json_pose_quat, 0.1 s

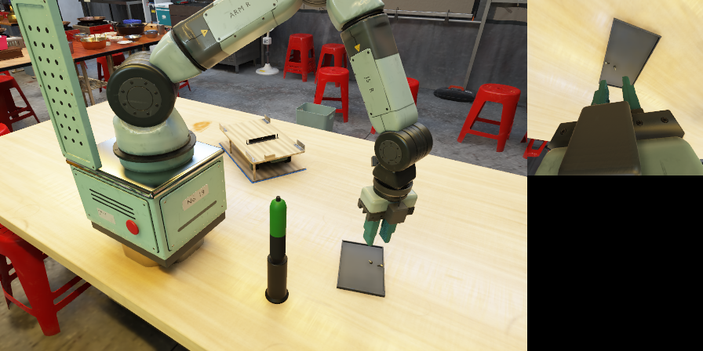R 180 -456 85, 8 7 -99, -71 71 0, 27. Camera -430 -567 579, 72 46 -51, 54 -84 -1
{"arm": {"position": [0.180, -0.456, 0.085], "rotation": [0.049, -0.383, 0.922, 0.018], "gripper": 0.027}}

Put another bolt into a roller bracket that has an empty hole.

{"arm": {"position": [0.180, -0.457, 0.083], "rotation": [0.118, -0.380, 0.916, 0.048]}}
